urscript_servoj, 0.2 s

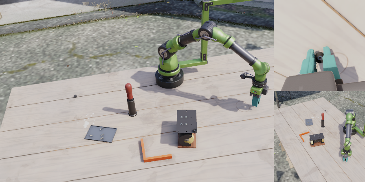R joints -42 47 10 77 -27 66 -12, 345 386 40, 0 0 -100, 74 -67 0, 16. Camera 1516 -245 1210, -77 2 -64, 11 99 -11
servoj([-0.7380, 0.8221, 0.1680, 1.3492, -0.4653, 1.1496, -0.2074])
rq_move(211)

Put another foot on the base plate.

servoj([-0.6854, 0.7347, 0.1520, 1.4072, -0.4481, 1.1815, -0.2028])
rq_move(254)
